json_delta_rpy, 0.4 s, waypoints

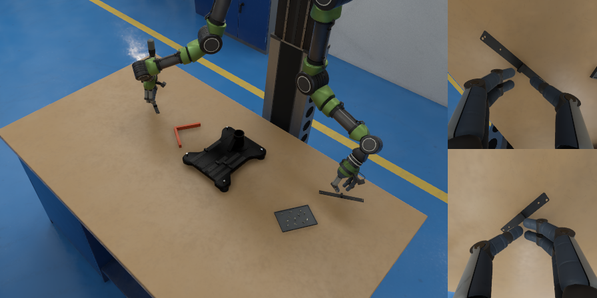R 361 -507 44, 0 0 -100, 88 48 0, 0, tips 0 -7 140, 12 10 143, -12 10 143. L 188 501 50, 0 1 -100, 91 -42 0, 24, tips 0 21 145, 12 -20 146, -12 -20 147. Base. Camera 1298 857 1330, -52 -48 -71, -69 72 2

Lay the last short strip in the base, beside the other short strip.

{"right": {"position": {"x": -0.7, "y": 3.2, "z": -26.6}, "rotation": {"roll": 0.1, "pitch": 0.0, "yaw": 0.0}, "grip": 0.16, "thumb": {"thumb_x": 0.0, "thumb_y": -11.6, "thumb_z": 5.6}, "index": {"index_x": 0.0, "index_y": 7.8, "index_z": 3.6}, "middle": {"middle_x": 0.0, "middle_y": 8.3, "middle_z": 3.6}}, "left": {"position": {"x": 0.0, "y": -0.2, "z": 0.1}, "thumb": {"thumb_x": 0.0, "thumb_y": 0.3, "thumb_z": -0.2}, "index": {"index_x": 0.0, "index_y": -0.1, "index_z": -0.1}, "middle": {"middle_x": 0.0, "middle_y": -0.1, "middle_z": 0.0}}}
